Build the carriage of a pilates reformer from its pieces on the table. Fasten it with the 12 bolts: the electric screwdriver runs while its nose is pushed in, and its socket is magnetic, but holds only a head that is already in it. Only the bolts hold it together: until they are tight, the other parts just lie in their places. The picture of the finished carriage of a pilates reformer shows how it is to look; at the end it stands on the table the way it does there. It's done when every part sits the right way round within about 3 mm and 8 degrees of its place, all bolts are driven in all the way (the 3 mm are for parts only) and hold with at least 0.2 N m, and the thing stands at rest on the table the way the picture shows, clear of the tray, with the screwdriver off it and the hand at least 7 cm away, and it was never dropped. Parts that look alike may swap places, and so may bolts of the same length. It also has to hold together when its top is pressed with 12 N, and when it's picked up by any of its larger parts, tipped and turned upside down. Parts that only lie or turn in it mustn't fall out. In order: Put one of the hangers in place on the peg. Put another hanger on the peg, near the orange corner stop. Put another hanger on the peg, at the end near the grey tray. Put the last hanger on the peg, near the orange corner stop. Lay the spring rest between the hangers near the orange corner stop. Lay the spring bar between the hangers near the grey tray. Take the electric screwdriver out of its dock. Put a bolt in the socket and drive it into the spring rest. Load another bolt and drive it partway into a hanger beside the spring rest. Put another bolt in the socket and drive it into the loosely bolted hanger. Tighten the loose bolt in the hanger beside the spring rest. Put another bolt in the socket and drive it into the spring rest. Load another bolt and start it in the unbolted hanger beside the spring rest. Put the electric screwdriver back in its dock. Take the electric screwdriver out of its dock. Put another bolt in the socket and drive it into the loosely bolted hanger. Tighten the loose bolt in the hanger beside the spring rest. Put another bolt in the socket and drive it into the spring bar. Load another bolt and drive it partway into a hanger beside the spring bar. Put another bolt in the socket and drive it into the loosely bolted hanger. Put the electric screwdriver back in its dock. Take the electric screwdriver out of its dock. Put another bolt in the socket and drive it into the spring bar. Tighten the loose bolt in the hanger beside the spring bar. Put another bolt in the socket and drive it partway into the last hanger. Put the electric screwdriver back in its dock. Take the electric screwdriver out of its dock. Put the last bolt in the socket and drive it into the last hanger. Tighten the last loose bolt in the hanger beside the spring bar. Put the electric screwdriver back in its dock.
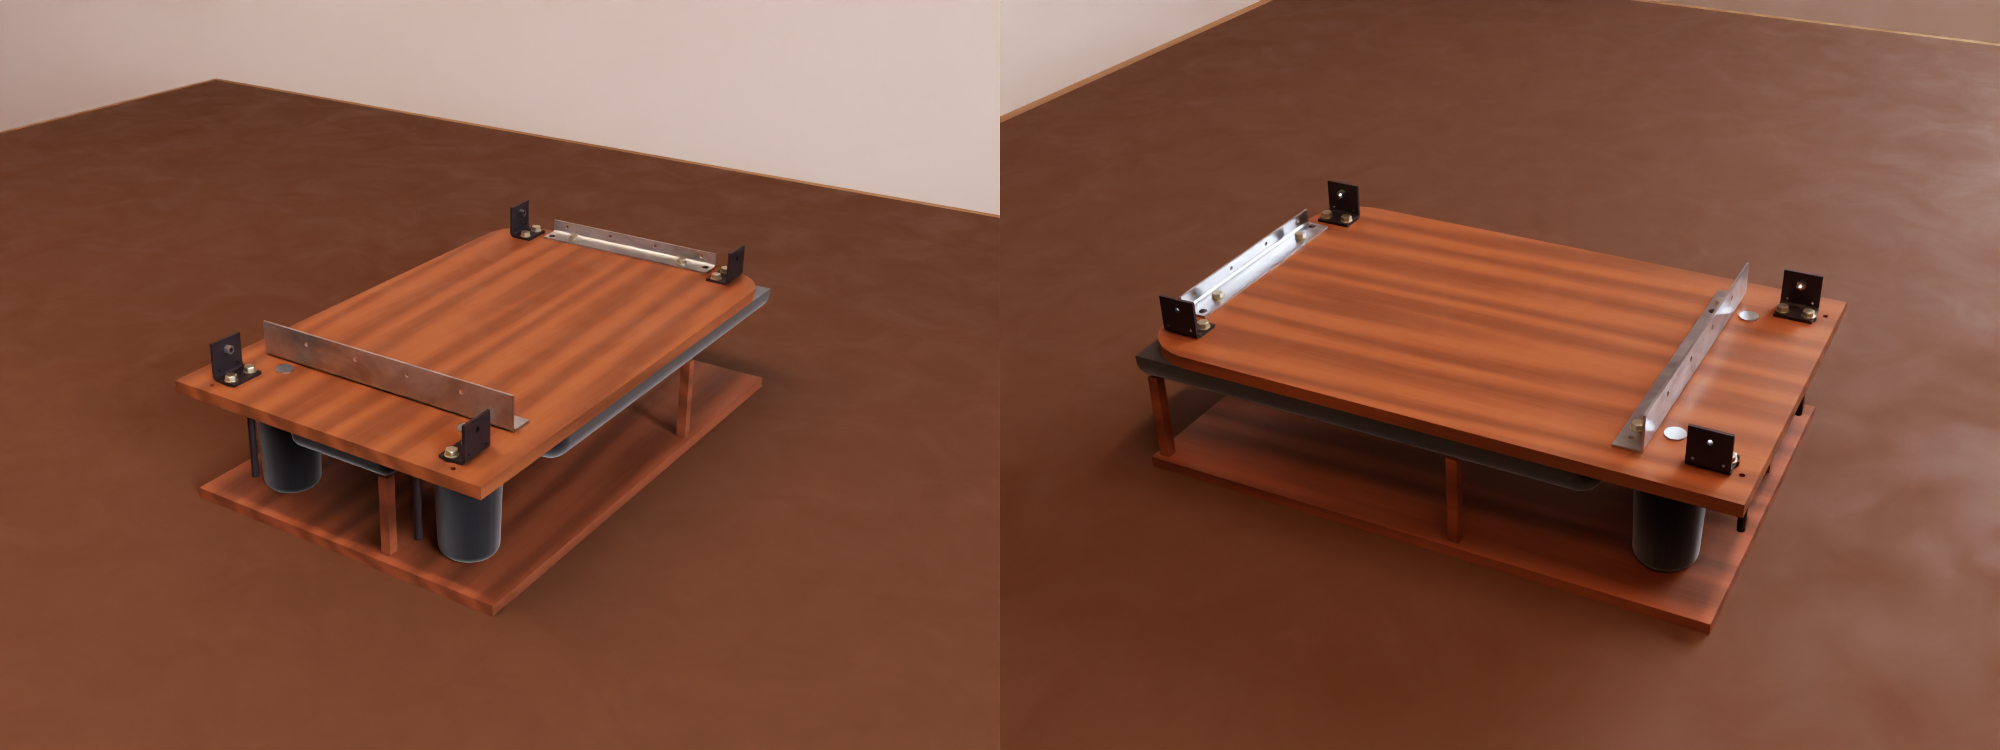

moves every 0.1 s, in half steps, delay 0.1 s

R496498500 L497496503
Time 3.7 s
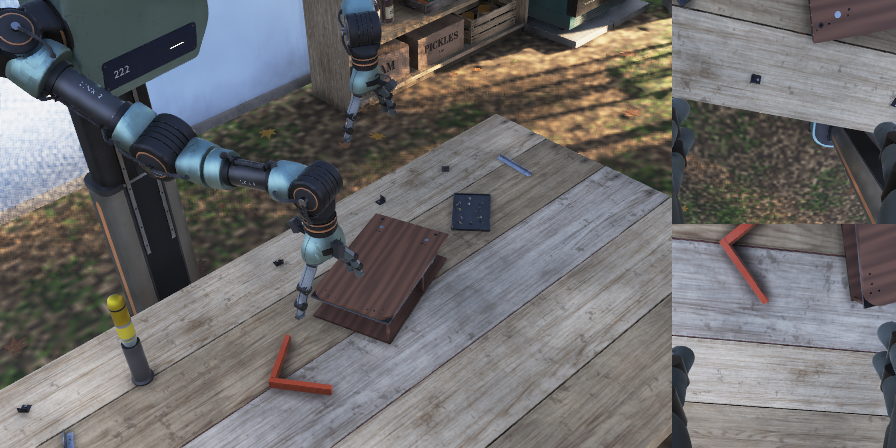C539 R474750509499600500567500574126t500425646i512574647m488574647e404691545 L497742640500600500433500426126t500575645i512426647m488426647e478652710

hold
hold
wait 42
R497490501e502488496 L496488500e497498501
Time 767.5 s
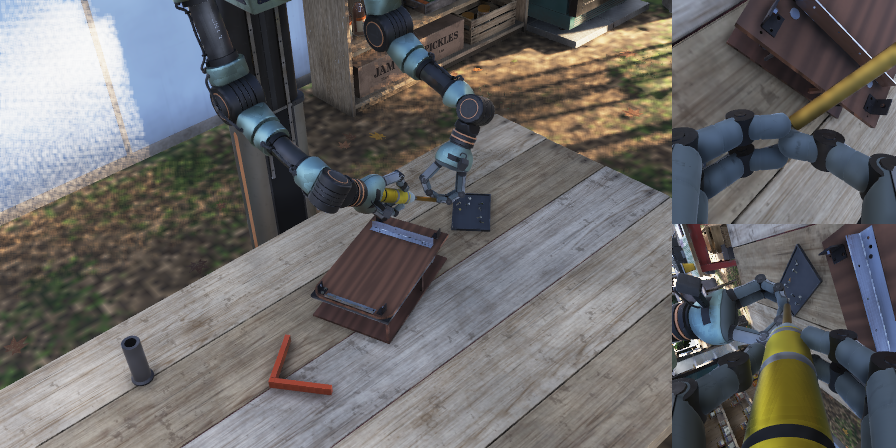C539 R512765597562553557448583479023t500480645i512520646m488522647e427710621 L535788620457583464410457506000t500505628i512496630m488496630e512711698

R501498503524522521500
R499498502524522521500 L497500501
R499498502523522523500 L497498501
R499496502525522523500
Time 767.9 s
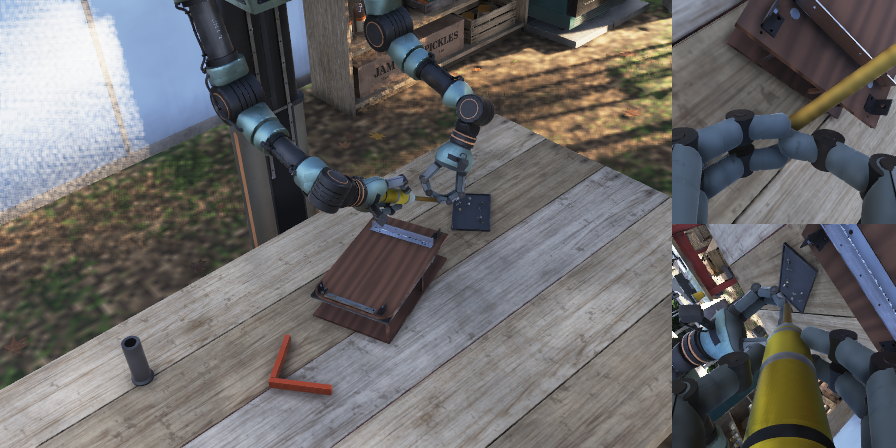C539 R513766597563554557434575503023t500480645i512520646m488522647e426710621 L535788620457583464410457506000t500505628i512496630m488496630e512711698

R499496502524520521500
R499498502524520521500
R499498502524522521500
R499498502524522521500
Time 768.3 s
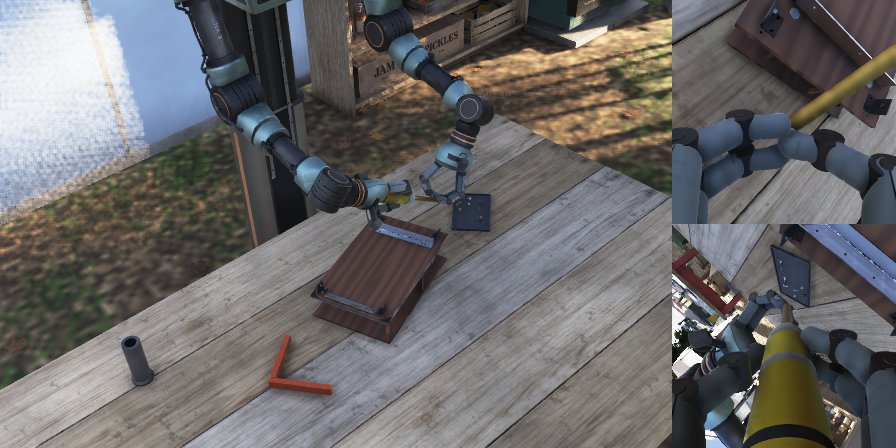C539 R513766596563554556425560526023t500480644i512520646m488522647e426710621 L535788620457583464410457506000t500505628i512496630m488496630e512711698

R498498504524522521500
R498498504524522521500
R501498503525522523500
R499498502521516517500
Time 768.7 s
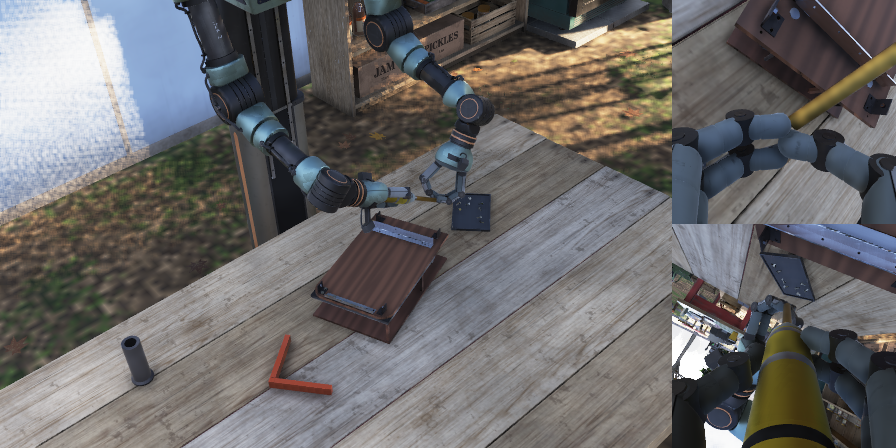C539 R513766596563554556422541548023t500480645i512520646m488521647e426710621 L535788620457583464410457506000t500505628i512496630m488496630e512711698

R497496501510508508500
R494492498499500497500
R491488496488488487500
R488486493480482481500
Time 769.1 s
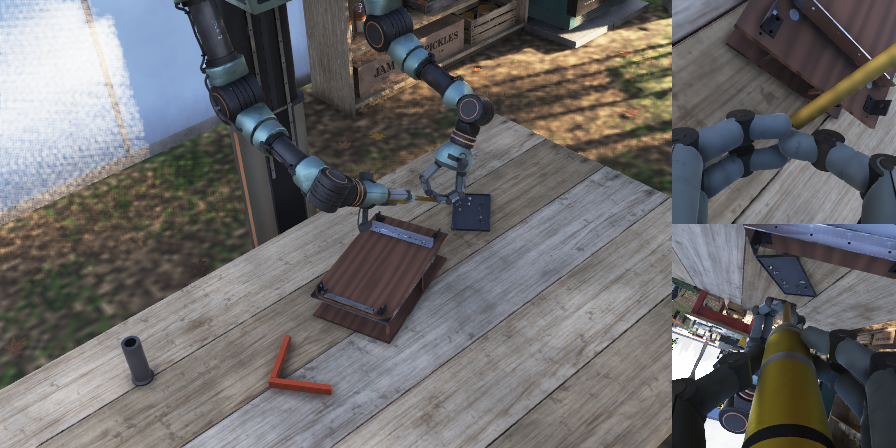C539 R512765596563554556422541548024t500480645i512520646m488521647e426710621 L535788619457583464410456506000t500506629i512497630m488496630e512711698

R487484490479480478500 Lt500498499
R485486489479480478500 L499500502
R487486490477480477500 Lm500502499
R488488493481484483500
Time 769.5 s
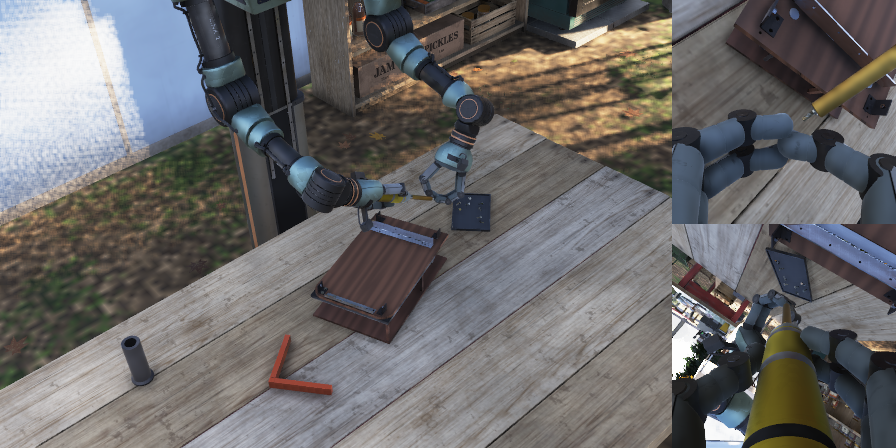C539 R509762593563553556425560527023t500480645i512520646m488521647e423710620 L535788619457583464410457506000t500505628i512497630m488496630e512711698

R494492498492492492500
R497496501
hold
hold
hold
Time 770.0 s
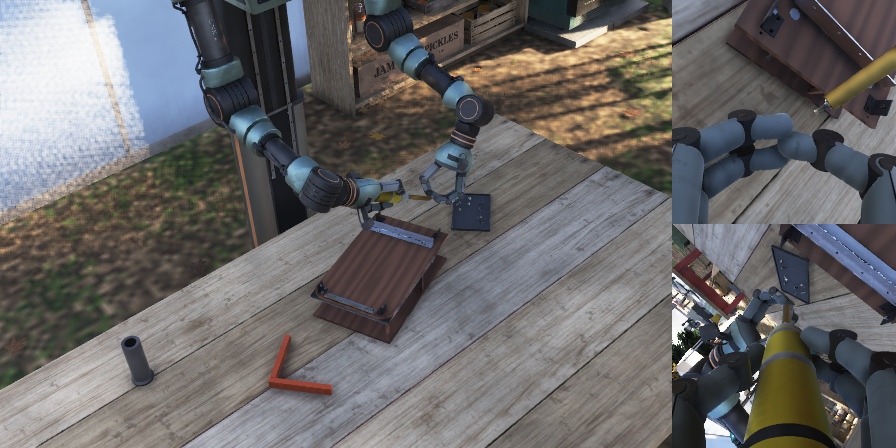C539 R509762593563553557426564522023t500480645i512520646m488521647e423710619 L535788619457583464410457506000t500505628i512497630m488496630e512711698

hold
hold
hold
hold
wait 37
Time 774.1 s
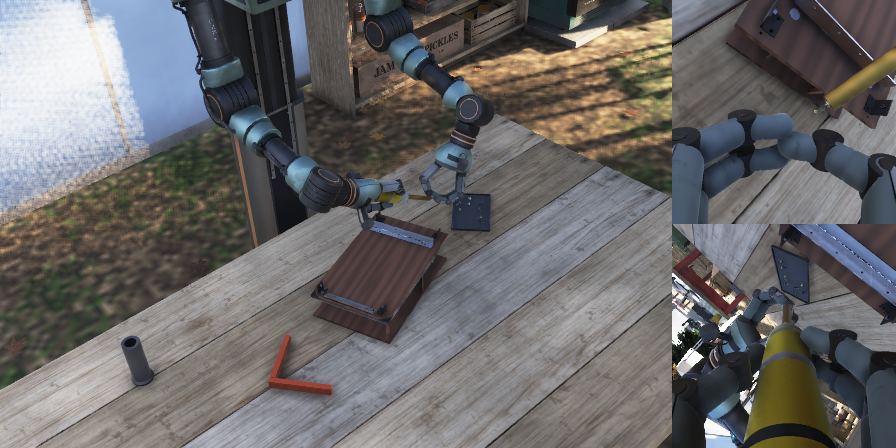C539 R509762593563553557426564522023t500480645i512520646m488521647e423710619 L535788619457583464410457506000t500505628i512497630m488496630e512711698

hold
hold
hold
hold
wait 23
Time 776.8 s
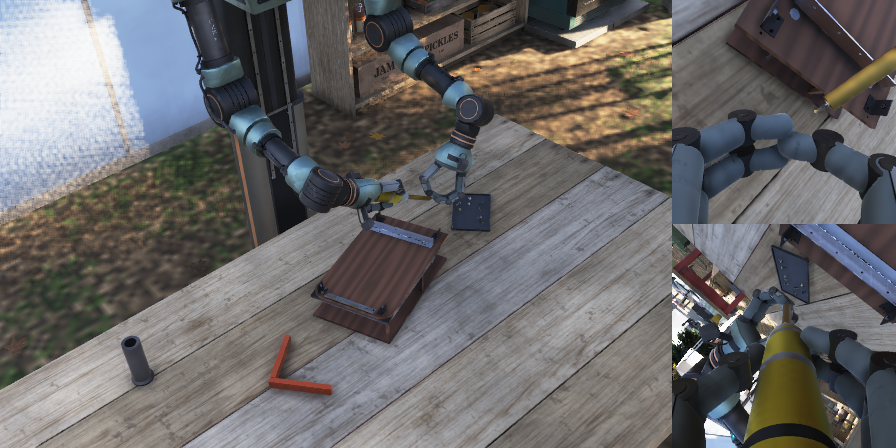C539 R509762593563553557426564522023t500480645i512520646m488521647e423710619 L535788619457583464410457506000t500505628i512497630m488496630e512711698

hold
hold
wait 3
R498492499497500501500 L499500502499504497500
R496478494496500505500 L506502507496512490500t500502500i500498500m500499500
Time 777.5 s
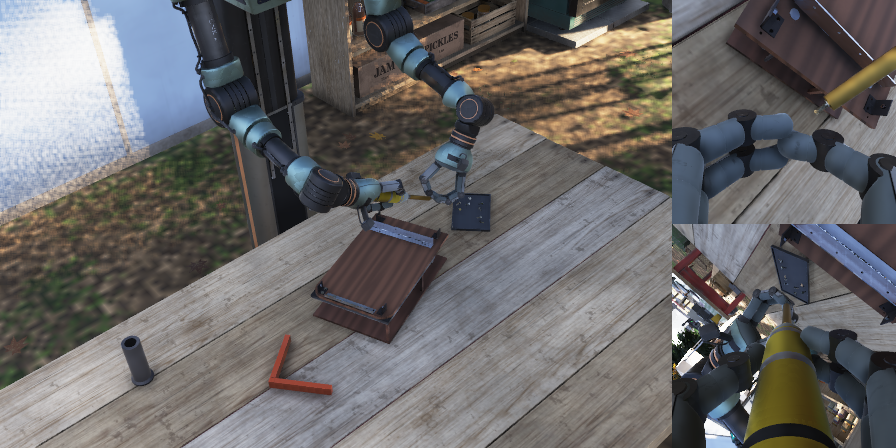C539 R509762593563554556426563522023t500480645i512520646m488521647e423710619 L535788620458583464410457507000t500505628i512497630m488496630e512711698

R494468482494502515500 L513506512491524481500t500505501i500494501m500495501
R489468454486504533500 L519512517487536473500t500507502i500492501m500493501
R484474433479508545500 L525518519487546469500t500505501
R482480419477512551500 L529520519486552466500m500497500
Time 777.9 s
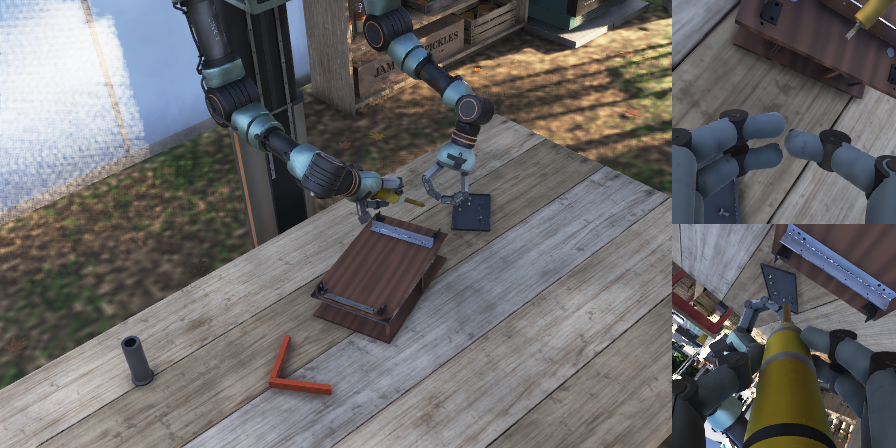C539 R506756583551571549414548519023t500480645i512520646m488521647e426709616 L539791622465588467409476534004t500511629i512490631m488490631e512711698

R478484413475518550500 L531520519487554464500
R475482409474522548500 L532520522489556463500
R471480412474524543500 L529518523490556466500
R470474410471526540500 L528518522490556466500
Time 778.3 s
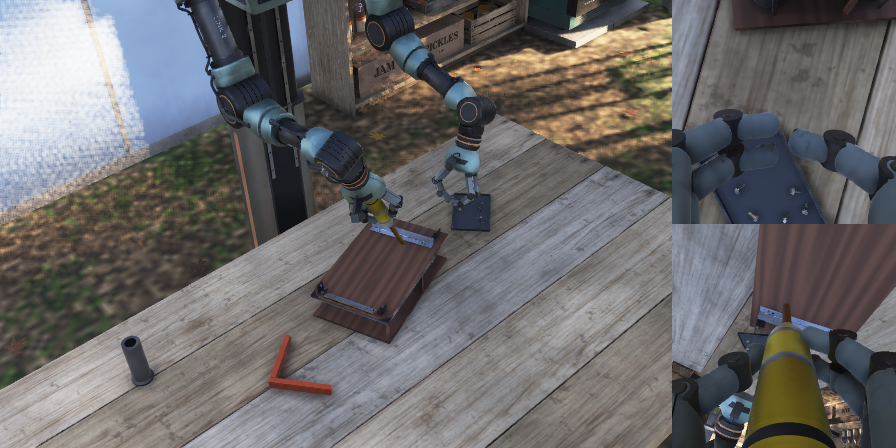C539 R501754563527592528406519527023t500480645i512520646m488521647e434705609 L547796626475593472429503570005t500512629i512489631m488489631e513711699

R469474412472528536500 L528518522492558466500
R471476419472528532500 L530516521496558468500
R473480430473526528500 L531514519498558469500
R481494451481520520500 L529512519497560471500
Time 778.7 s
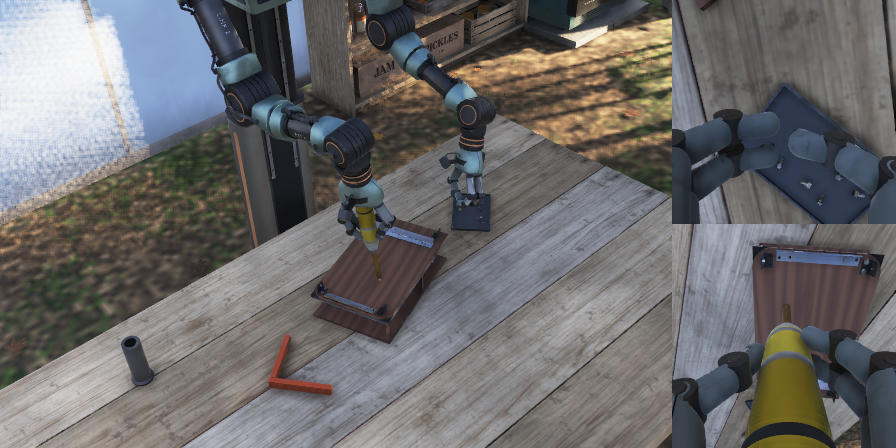C539 R494750545507600505410504544023t500480645i512519646m488521647e439701603 L554800631487596476468519593005t500512629i512489631m488489631e514711700

R488504471488514513500 L528512520499560471500
R493504491 L527512520501558472500
L527512520503560473500
L527512520504560474500
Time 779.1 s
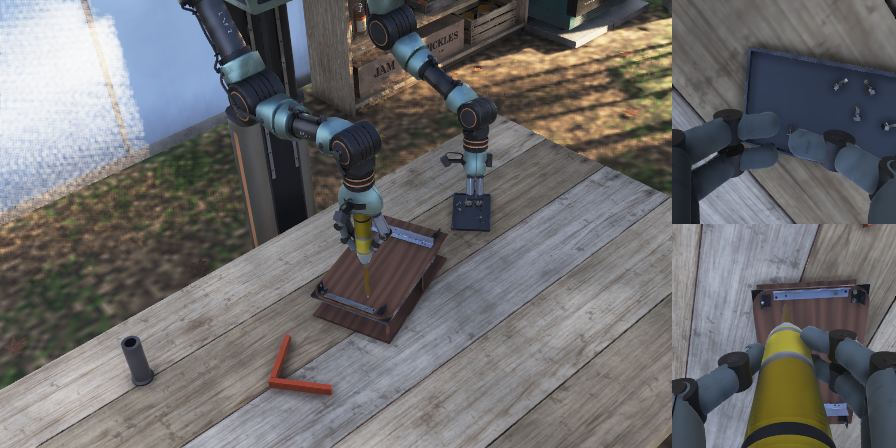C539 R493751541501600500413501550023t500480645i512519646m488521647e440700602 L560803635497598480517520596005t500512629i512489631m488489631e515711701

L527512518506560474500
L527512518506558474500
L524510514507552477500
L517510511507540483500
